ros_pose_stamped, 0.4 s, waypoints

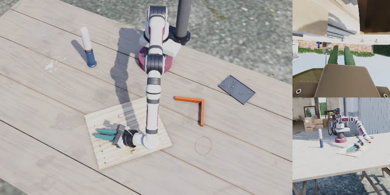R 485 -19 39, 12 -92 -38, 99 12 1, 13. Camera 862 392 1091, -49 -25 -83, -46 89 0
pose: {position: {x: 0.4854, y: -0.0189, z: 0.0394}, orientation: {x: 0.551, y: 0.621, z: -0.367, w: 0.419}}
gripper: {position: 0.0131}

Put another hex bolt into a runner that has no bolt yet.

pose: {position: {x: 0.4671, y: 0.0454, z: 0.0642}, orientation: {x: 0.570, y: 0.654, z: -0.282, w: 0.410}}
